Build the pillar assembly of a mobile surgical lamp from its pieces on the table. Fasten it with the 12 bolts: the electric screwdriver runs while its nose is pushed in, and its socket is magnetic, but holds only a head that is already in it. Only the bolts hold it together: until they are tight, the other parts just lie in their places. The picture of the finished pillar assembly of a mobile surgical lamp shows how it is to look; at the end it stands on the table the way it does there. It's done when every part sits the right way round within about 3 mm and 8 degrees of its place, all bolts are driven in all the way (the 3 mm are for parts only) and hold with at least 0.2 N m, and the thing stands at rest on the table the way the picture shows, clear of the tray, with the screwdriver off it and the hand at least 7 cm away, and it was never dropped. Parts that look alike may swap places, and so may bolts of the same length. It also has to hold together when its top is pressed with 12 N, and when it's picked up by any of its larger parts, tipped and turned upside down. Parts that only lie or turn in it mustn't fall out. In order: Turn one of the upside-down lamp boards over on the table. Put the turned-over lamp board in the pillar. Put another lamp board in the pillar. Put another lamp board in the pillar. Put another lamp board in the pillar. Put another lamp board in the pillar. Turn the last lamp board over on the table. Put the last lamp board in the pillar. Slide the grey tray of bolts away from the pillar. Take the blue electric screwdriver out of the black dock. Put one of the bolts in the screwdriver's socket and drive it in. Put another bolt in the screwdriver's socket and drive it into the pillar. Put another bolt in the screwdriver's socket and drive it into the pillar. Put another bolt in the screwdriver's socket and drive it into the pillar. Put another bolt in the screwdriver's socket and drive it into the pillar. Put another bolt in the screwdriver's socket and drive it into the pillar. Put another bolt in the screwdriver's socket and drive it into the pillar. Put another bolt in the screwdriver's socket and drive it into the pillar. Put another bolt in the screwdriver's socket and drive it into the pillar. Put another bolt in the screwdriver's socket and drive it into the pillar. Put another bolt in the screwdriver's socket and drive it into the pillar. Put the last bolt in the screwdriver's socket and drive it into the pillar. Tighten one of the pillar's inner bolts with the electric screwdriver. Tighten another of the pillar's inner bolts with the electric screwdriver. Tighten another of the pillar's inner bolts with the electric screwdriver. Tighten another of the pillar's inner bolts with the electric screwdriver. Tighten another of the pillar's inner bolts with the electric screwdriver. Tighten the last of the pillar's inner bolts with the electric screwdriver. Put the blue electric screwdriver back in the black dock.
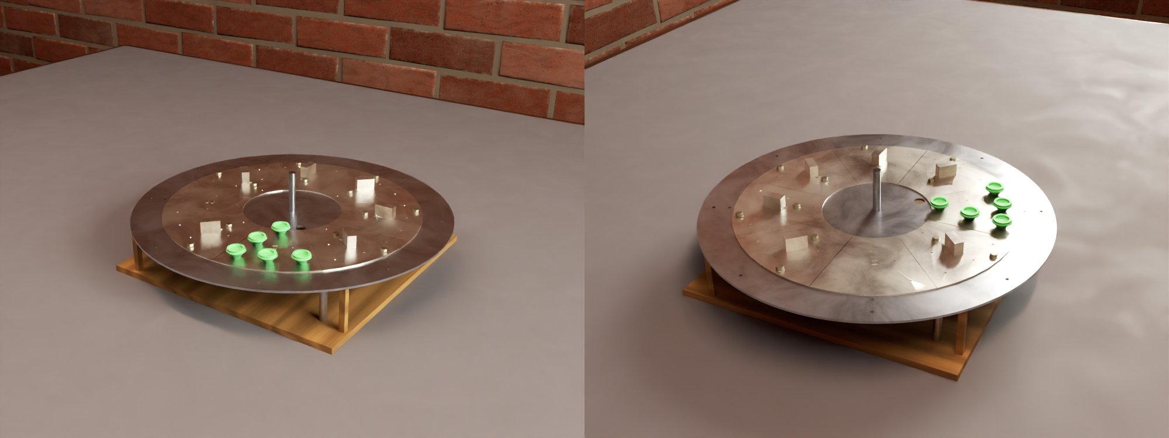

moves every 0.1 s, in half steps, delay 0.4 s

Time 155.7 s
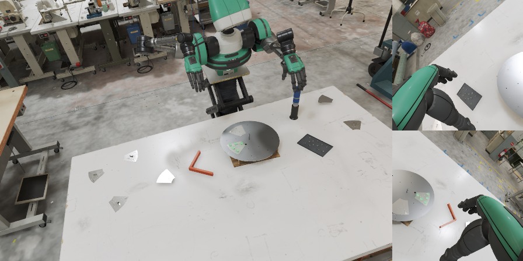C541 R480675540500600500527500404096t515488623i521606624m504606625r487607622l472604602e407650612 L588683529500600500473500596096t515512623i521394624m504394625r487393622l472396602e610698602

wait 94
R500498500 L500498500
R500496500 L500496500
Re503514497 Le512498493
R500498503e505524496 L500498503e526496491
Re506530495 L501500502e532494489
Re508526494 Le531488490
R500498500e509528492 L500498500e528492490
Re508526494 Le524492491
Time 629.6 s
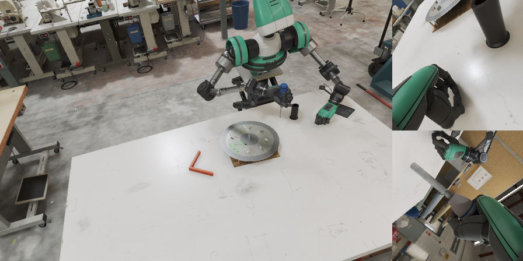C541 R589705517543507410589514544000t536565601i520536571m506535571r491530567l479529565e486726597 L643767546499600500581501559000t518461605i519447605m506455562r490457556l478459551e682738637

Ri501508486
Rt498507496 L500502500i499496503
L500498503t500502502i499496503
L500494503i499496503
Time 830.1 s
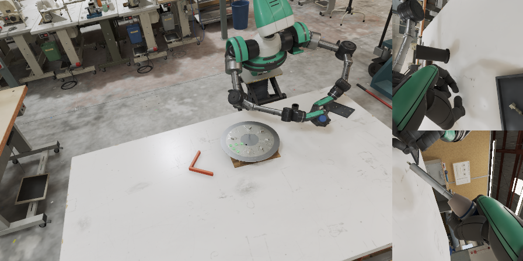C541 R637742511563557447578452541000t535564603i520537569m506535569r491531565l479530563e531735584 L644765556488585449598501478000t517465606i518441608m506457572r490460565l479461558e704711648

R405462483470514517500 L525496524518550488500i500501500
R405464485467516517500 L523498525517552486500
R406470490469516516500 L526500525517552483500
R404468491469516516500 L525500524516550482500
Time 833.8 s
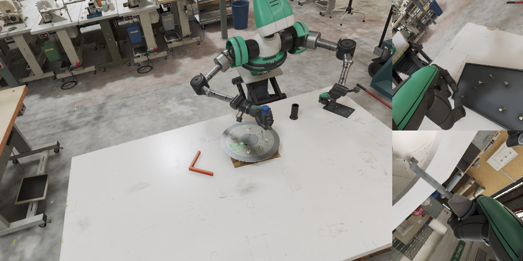C541 R559719494518508402597514519000t535564602i520537569m505535569r491531565l479530563e476717602 L663763576500600500503500400002t517466606i518440608m507456574r490460566l479461560e692697624

Rm500508489
R500500500
R503500500r500509488
R501500502l499509485
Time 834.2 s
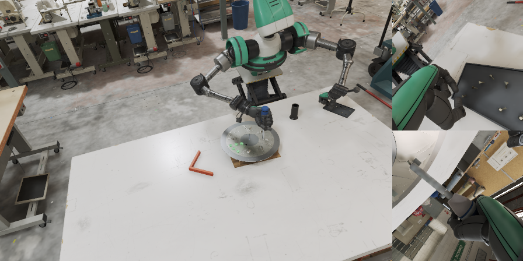C541 R559720494518508402597514519000t535564602i520537569m506535569r491531565l479530563e476717602 L663763576500600500503500400002t517466606i518440608m507456574r490460566l479461560e692697624

R500502503
hold
R498504501r499509488
Ri500507488m499508489
hold
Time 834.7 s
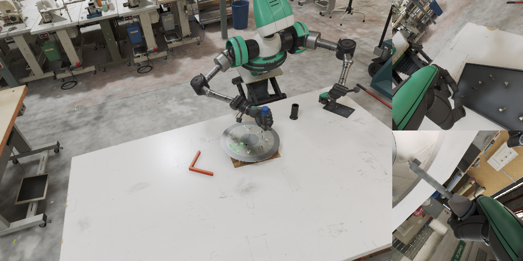C541 R559720493518508402597515519000t535564602i520537569m506535569r491531565l479530563e476717602 L663763576500600500503500400002t517466606i518440608m507456574r490460566l479461560e692697624

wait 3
Ri501507488m500508489
Rr499509488
R500498500
R501492502l500509485
R501488502
R498486501499500498500
R498488501
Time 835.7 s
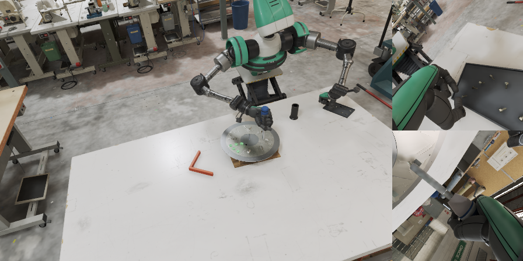C541 R559720493518508402597514519000t535564602i520537569m505535569r491531565l479530563e476717602 L663763576500600500503500400002t517466606i518440608m507456574r490460566l479461560e692697624

Ri502507488
hold
hold
Rm500508489
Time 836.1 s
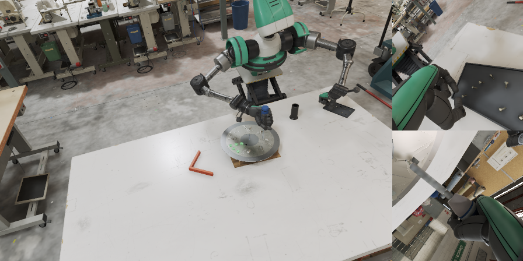C541 R559719493518508402597514519000t535564602i520537569m505535569r491531565l479530563e476717602 L663763576500600500503500400002t517466606i518440608m507456574r490460566l479461560e692697624

hold
Ri501507488
Rr498509488
hold
hold
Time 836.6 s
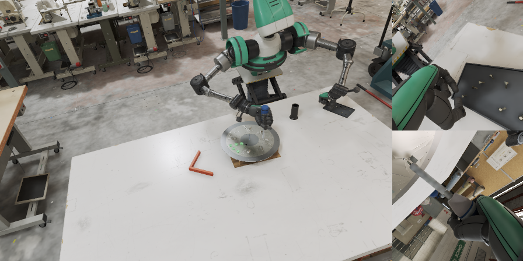C541 R559718493518507402597514519000t535564602i520537569m505535569r491531565l479530563e476717602 L663763576500600500503500400002t517466606i518440608m507456574r490460566l479461560e692697624

hold
hold
Rr499509488l499509485
hold
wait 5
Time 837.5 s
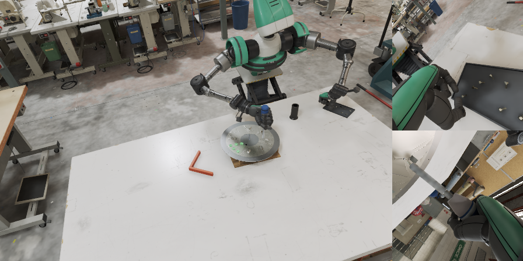C541 R559718493518507402597514519000t535564602i520537569m505535569r491531565l479530563e476717602 L663763576500600500503500400002t517466606i518440608m507456574r490460566l479461560e692697624

R500502503
R501504502
R500504500
R500504500l500509485
R498502501i500507488
R497500503
R498498501
